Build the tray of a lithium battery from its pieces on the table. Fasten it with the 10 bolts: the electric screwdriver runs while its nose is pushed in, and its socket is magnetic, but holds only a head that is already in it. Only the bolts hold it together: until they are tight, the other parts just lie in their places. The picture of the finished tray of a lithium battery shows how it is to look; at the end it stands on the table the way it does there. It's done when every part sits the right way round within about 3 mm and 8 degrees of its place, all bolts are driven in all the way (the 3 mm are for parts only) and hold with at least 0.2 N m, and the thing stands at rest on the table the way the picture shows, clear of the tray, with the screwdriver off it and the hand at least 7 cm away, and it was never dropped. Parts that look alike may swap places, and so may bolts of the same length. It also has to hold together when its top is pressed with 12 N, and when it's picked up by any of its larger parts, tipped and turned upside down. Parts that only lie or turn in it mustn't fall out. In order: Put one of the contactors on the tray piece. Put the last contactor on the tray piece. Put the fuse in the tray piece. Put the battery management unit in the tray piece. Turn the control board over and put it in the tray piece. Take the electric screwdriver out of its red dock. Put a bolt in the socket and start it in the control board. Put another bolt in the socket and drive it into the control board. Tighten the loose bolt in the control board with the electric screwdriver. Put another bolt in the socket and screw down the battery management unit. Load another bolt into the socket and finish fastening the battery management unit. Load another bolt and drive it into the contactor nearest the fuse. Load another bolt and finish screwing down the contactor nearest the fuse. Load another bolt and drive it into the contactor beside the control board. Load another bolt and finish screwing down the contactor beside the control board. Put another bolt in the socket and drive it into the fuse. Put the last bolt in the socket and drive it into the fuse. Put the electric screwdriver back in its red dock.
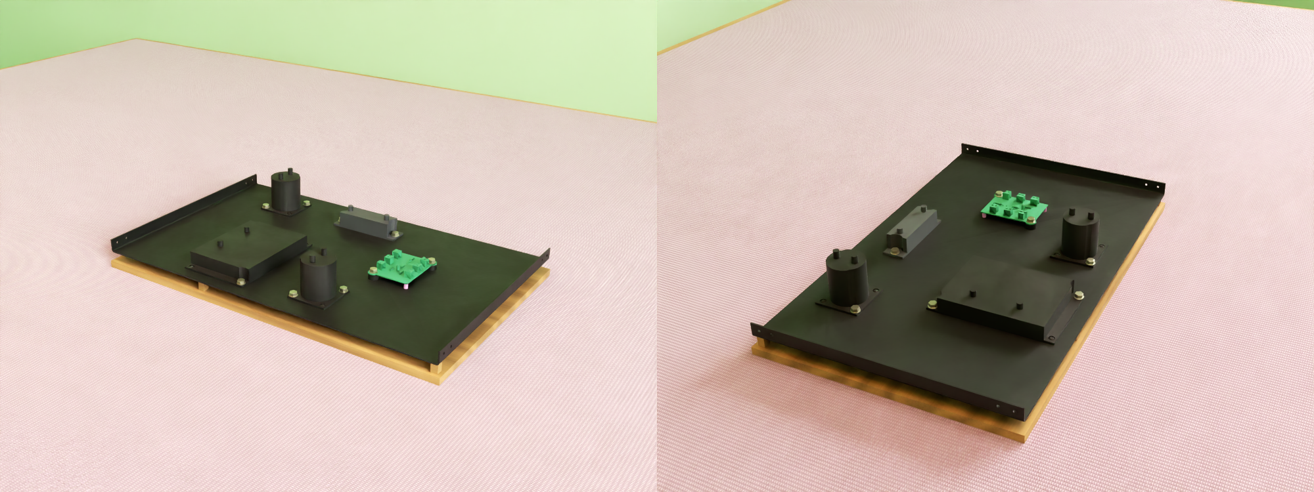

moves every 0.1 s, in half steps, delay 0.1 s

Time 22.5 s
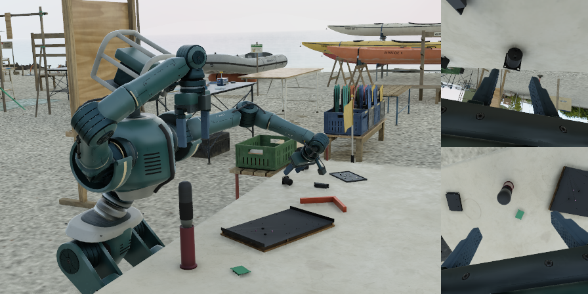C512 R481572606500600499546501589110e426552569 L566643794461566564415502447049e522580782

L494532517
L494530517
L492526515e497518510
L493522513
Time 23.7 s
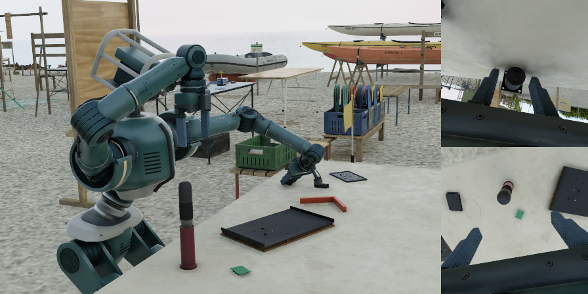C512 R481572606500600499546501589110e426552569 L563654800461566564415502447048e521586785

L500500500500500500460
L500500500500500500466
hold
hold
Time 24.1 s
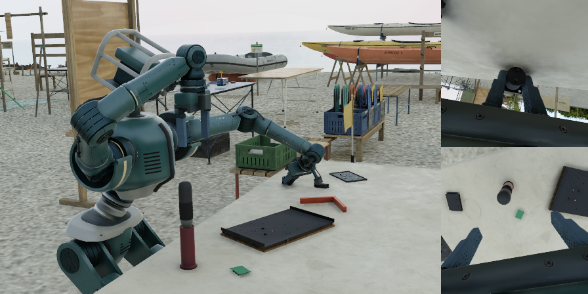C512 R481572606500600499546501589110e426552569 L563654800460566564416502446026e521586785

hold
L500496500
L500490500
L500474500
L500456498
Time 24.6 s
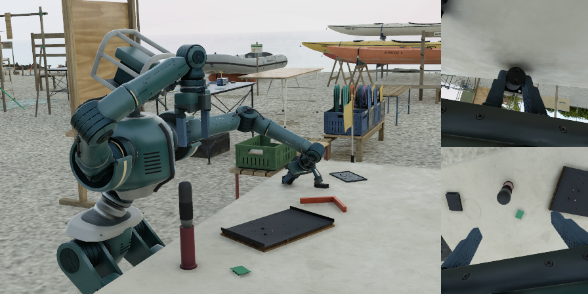C512 R481572606500600499546501589110e426552569 L563652800460566564416502446026e521585785

L500436498
L500422500
L500432500
L502450500e496480502
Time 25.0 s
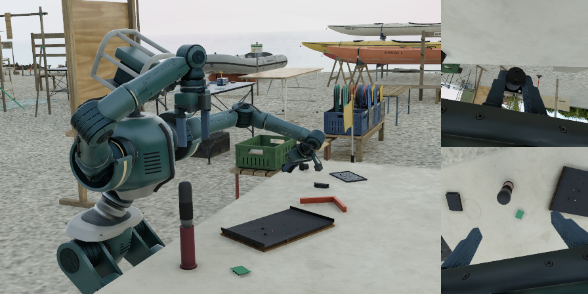C512 R481572606500600499546501589110e426552569 L564639800461567563416502446026e518582788

L502474500
L500490500
hold
hold
hold
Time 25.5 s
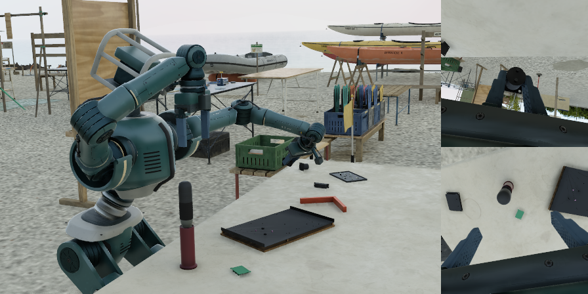C512 R481572606500600499546501589110e426552569 L564634800460566564416502446026e517579788

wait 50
L500500496
L501500488496500498500
L501502472493500493500
L501504456487500489500
L501506436482500484500
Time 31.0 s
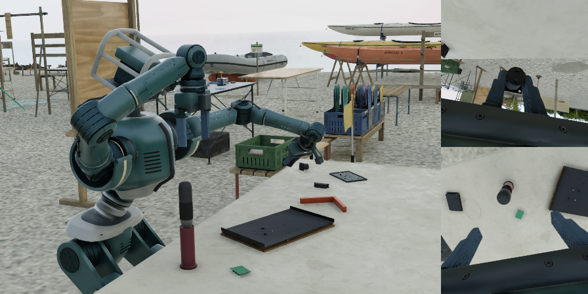C512 R481572606500600499546501589110e426552569 L564634796463569562416503446026e517579789

L505506420476500481500
L506508404472500477500
L506508392469498474500e496492504
L506506386465498472500
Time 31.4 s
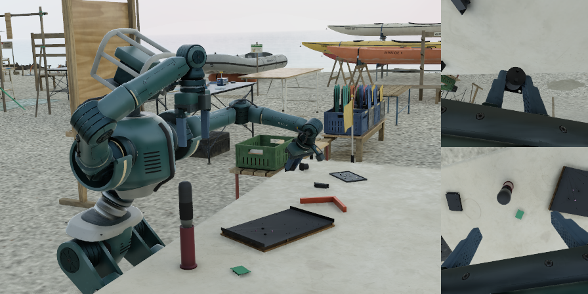C512 R481572606500600499546501589110e426552569 L565636781473582551416505446026e516579790

L507506382465498472500
L507506382465498472500
L505506380465498474500
L505504380463498474500
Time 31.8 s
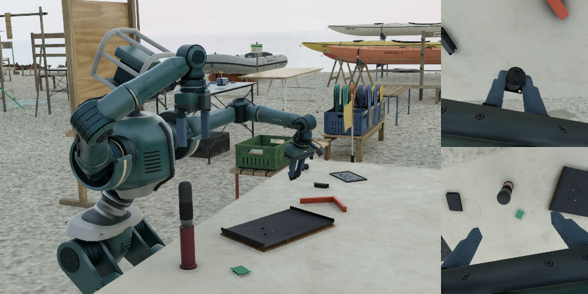C512 R481572606500600499546501589110e426552569 L566637757490595529418509443026e516578790

L507504380463498474500e503494494
L507502380465498474500
L507502380465500472500
L507502380463500474500
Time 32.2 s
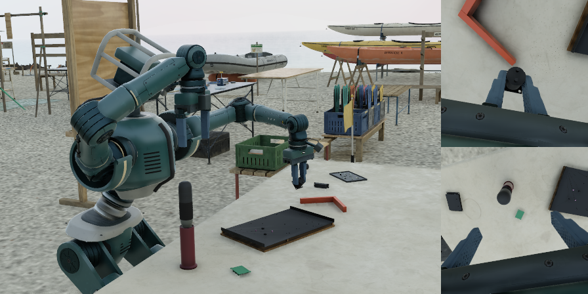C512 R481572606500600499546501589110e426552569 L568638729511599501421509440026e517577788

L509504382463498474500
L509500382463498474500
L507498382463498474500e521500476
L507498382463500474500
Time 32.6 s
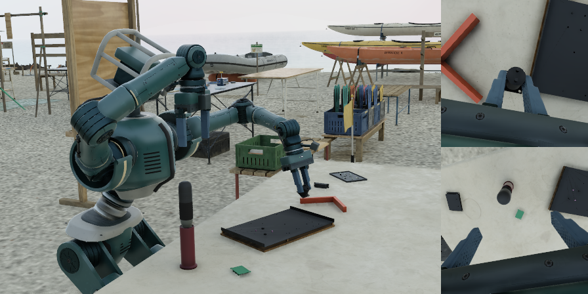C512 R481572606500600499546501589110e426552569 L569638707527594479423508437026e520578785

L509500384463500474500
L508504392466500476500
L504504404468500480500e525512458
L503508420474500483500
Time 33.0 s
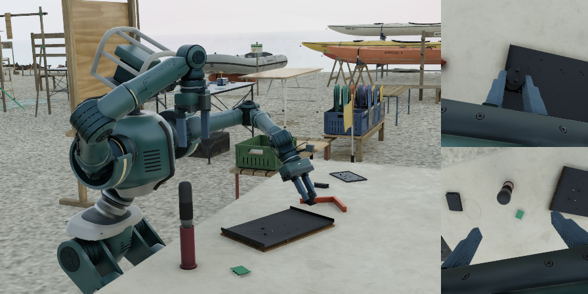C512 R481572606500600499546501589110e426551569 L570638683543580457424505435026e525579778

L503516440479500486500
L503522458487500491500
L503528476492500495500
L501528490496500498500
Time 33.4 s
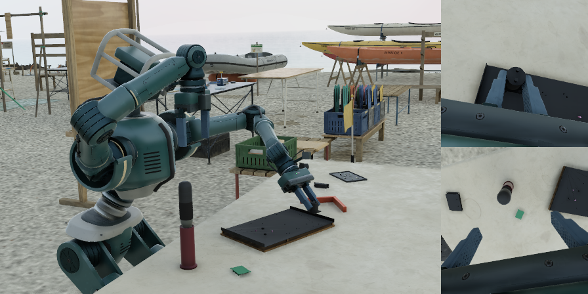C512 R481572606500600499546501589110e426552569 L571640670550568446425503434026e529583771

L500526498
L500518500
L500512500
hold
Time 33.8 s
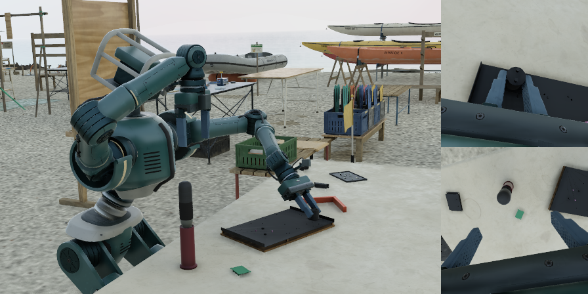C512 R481572606500600499546501589110e426552569 L571645669550566445425502434026e530587770

hold
L500500500
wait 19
L500502502
L496506502
L494508503
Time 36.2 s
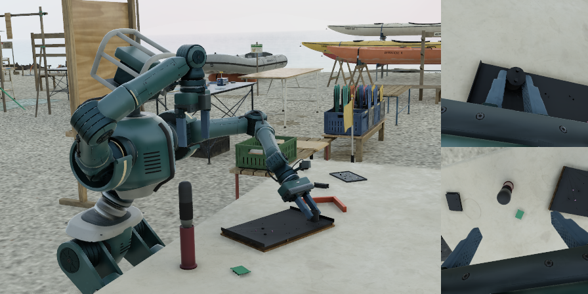C512 R481572606500600499546501589110e426552569 L571647669550567445425502434026e530588770

L494508503
L496506504
L498506502
L500506502
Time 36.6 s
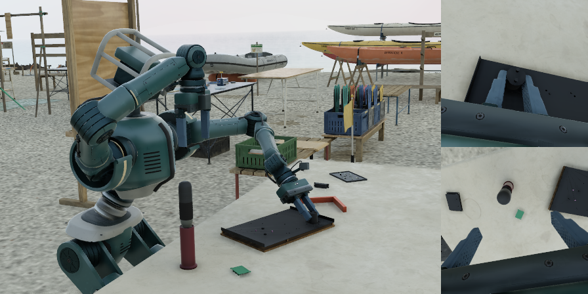C512 R481572606500600499546501589110e426552569 L570648669550566445425502434026e530588771

hold
L500504500
L500504500
L500504500
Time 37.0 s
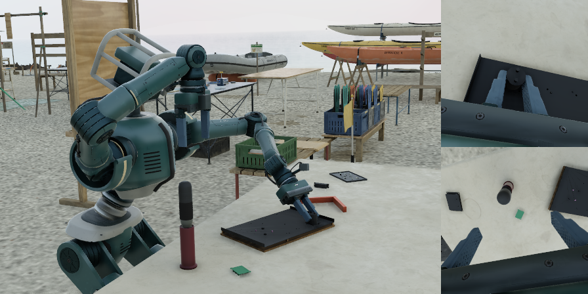C512 R481572606500600499546501589110e426552569 L570649670550567445425502434026e530589771

L500504500
L500506500
L500506500
L500500500
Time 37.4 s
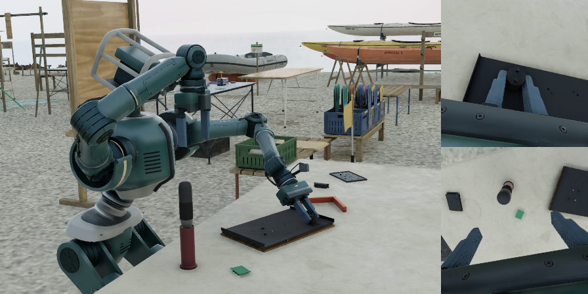C512 R481572606500600499546501589110e426552569 L570650669551566445425502434026e530590771

hold
hold
hold
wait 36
L500500500500500500515
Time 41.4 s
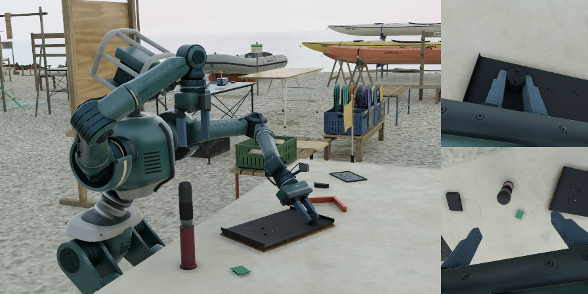C512 R481572606500600499546501589110e426552569 L570650669550566445425502434026e530589771

L500500500500500500513
hold
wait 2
L498496502
L495492506
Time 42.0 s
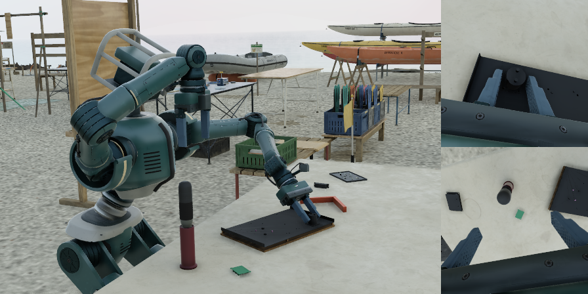C512 R481572606500600499546501589110e426552569 L570650669550566445425502434039e530589771

L491482509
L489472513
L489460513
L489454513
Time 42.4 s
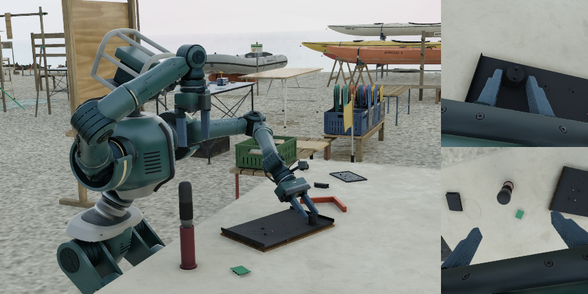C512 R481572606500600499546501589110e426552569 L568646671550566445425502434039e528588773

L493456507
L498464504
L500480500
L500490500
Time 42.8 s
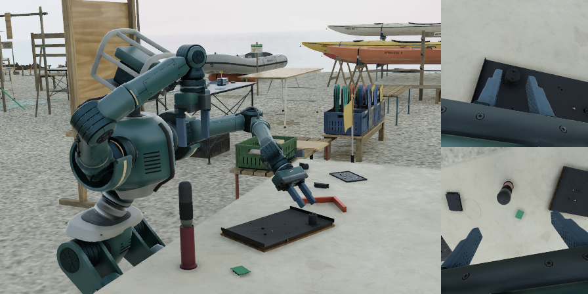C512 R481572606500600499546501589110e426552569 L567637673550566445425502434039e526584776

hold
L500500500
hold
hold
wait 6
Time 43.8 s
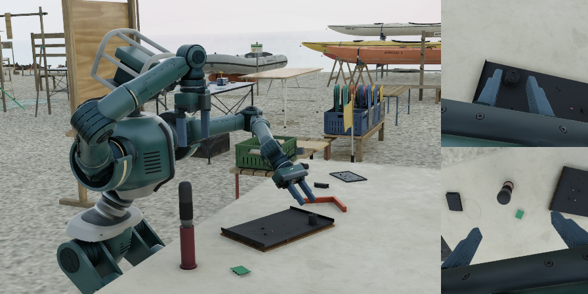C512 R481572606500600499546501589110e426552569 L567636673550566445425502434039e526584777

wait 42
B500502500
B500505500
B500507500
B500509500
B500511500
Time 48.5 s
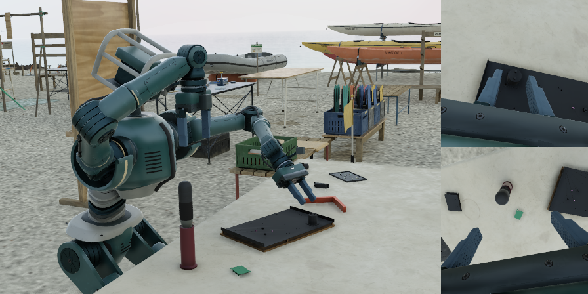C512 R482572607500600499546501589110e426552570 L567636675550566445425502434039e527584778

B500513500
B500515500
B500518500
B500520500
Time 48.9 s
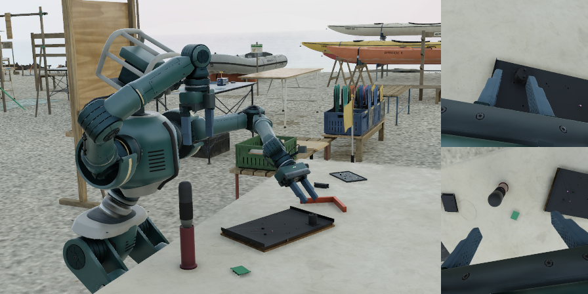C512 R484572612500600499546501589110e429552575 L570636679550567445425502434039e529584783

B500522500
B500523500
B500525500
B500527500
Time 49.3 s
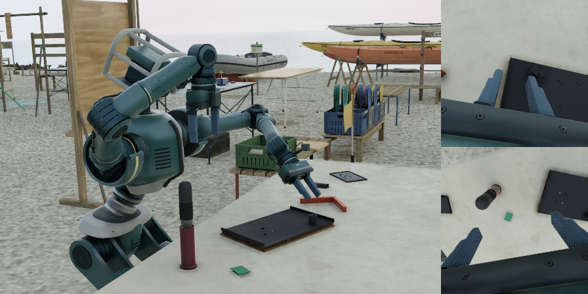C512 R489572621500600499546501589110e434552586 L574636688550566445425502434039e535584793

B500529500
B500531500
B500532500
B500533500
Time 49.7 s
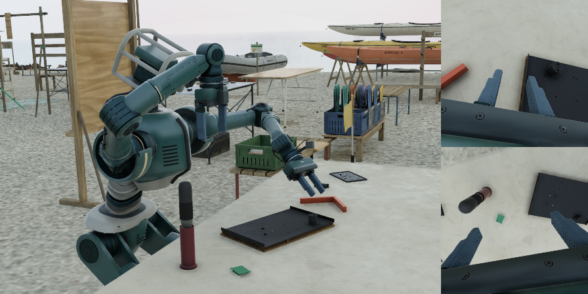C512 R494572631500600499546501589110e438552594 L579636698550567445425502434039e539584801

B500535500
B500536500
B500537500
B500538500
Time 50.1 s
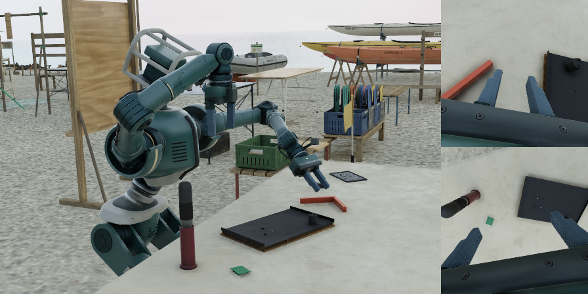C512 R500572644500600499546501589110e444552607 L585636711550566445425502434039e545584814

B499539500
B499540500
B500541500
B500541500
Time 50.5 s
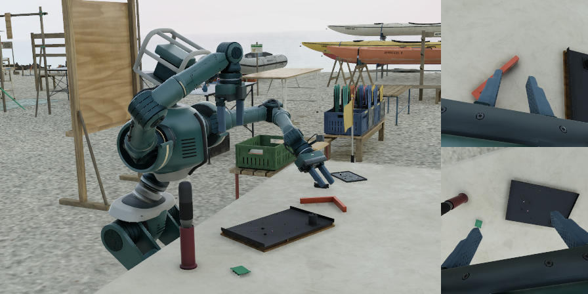C512 R507572658500600499546501589110e451552622 L592636726550566445425502434039e552584829

B500541500
B500542500
B500542500
B500542500
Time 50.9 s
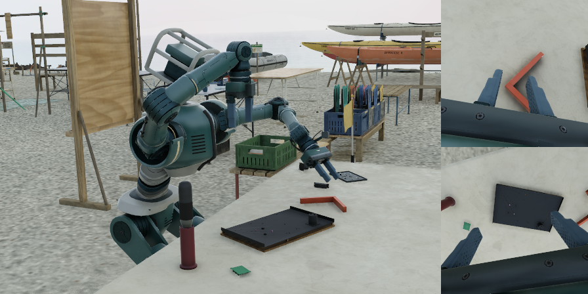C512 R514572674500600499546501589110e459552637 L600636741550566445425502434039e560584845

B500542500
B500542500
B500542500
B500542500
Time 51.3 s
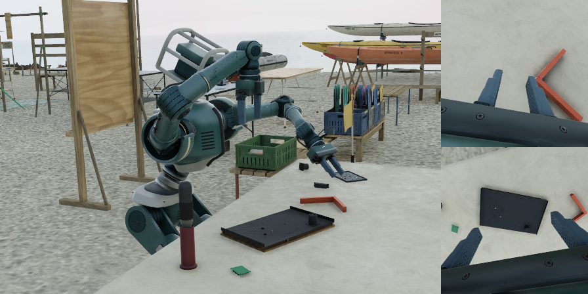C512 R522572690500600499546501589110e467552653 L607636757550566445425502434039e567584861

B500541500
B500540500
B500539500
B500539500
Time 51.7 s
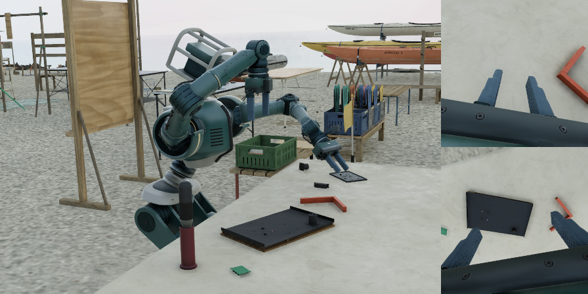C512 R530572705500600499546501589110e474552668 L615636773550566445425502434039e575584876

B500538501
B500537501
B500535500
B500534499
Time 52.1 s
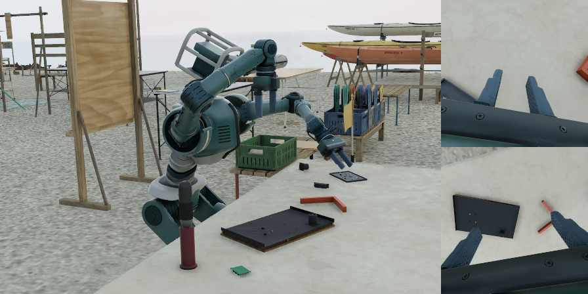C512 R537572720500600499546501589110e481552683 L622636787550566445425502434039e582584891

B499533500
B499531500
B500530500
B500528500
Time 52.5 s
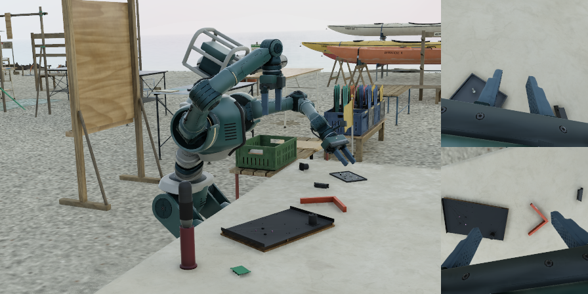C512 R543572732500600499546501589110e487552695 L628636800550566445425502434039e588584903

B500526500
B500524500
B500523500
B500521500
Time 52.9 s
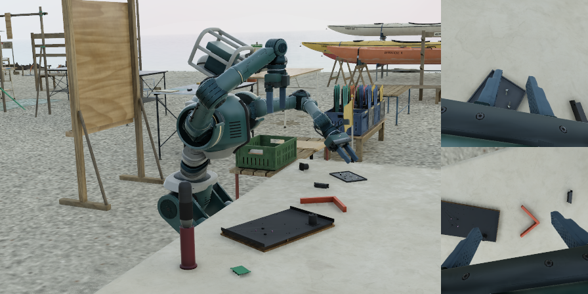C512 R547572742500600499546501589110e492552705 L633636810550566445425502434039e593584913

B500519500
B500516500
B500514500
B500512500
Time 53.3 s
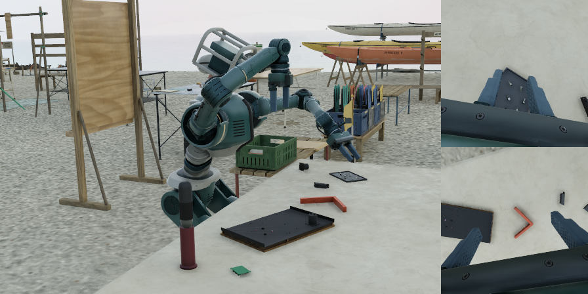C512 R551572749500600499546501589110e496552713 L636636817550566445425502434039e596584920

B500510500
B500508500
B500506500
hold
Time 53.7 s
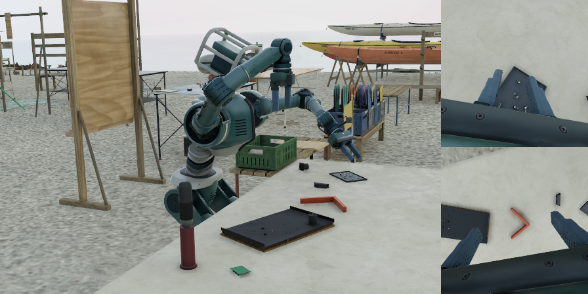C512 R553572753500600499546501589110e497552717 L638636821550566445425502434039e598584924

hold
hold
hold
hold
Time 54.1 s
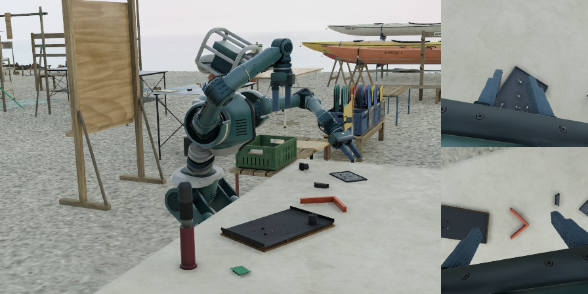C512 R553572754500600499546501589110e498552717 L638636821550566445425502434039e598584925

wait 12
L498500502500500502510
L495500506497498508500
L489502511494494515500
L480504518489490527500
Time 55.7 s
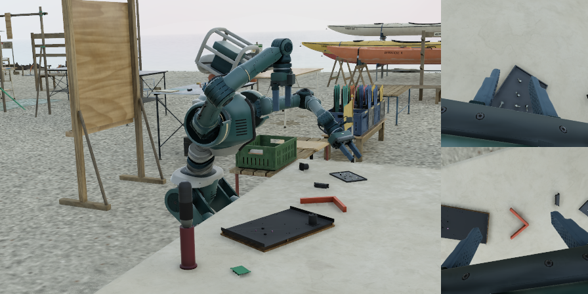C512 R553572754500600499546501589110e498552717 L638636822549567445425500434049e598584925

L471506527488484541500
L462508536486480555500
L453508543485474565500
L446506548484470573500
